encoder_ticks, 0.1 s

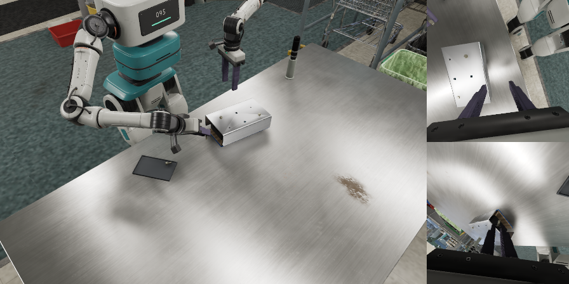R joints 43 47 -45 91 -79 69 -96, 493 -133 865, 6 74 -67, -85 -31 -42, 14. L joints 94 38 -95 114 92 -86 -33, 400 131 913, 1 0 -100, -95 32 -1, 64. Torso joints 346. Base. Camera 1125 -832 1745, -46 54 -70, 76 65 1
2533,2585,1532,3084,1149,2839,960,14,3120,2483,970,3347,3095,1064,1674,64,346,0,0,2048

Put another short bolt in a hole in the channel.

2507,2534,1550,3042,1225,2789,1036,8,3121,2483,971,3346,3096,1063,1674,64,346,0,0,2048
